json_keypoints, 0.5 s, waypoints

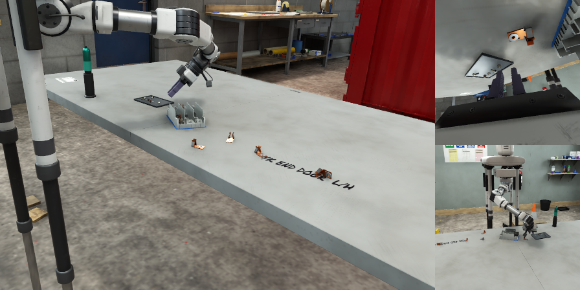R 719 104 817, -56 38 -73, -56 -83 0, 17. Base. Camera -194 -1081 1210, 65 65 -38, 72 -70 4
{"arm": {"points": [786.0, 58.2, 905.2, 729.0, 119.6, 817.3, 708.1, 88.7, 817.2]}, "base": [0.0, 0.0, 0.000]}

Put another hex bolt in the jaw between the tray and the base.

{"arm": {"points": [766.6, 98.3, 882.3, 713.7, 161.5, 793.1, 691.3, 131.7, 793.1]}, "base": [0.0, -0.2, 0.000]}
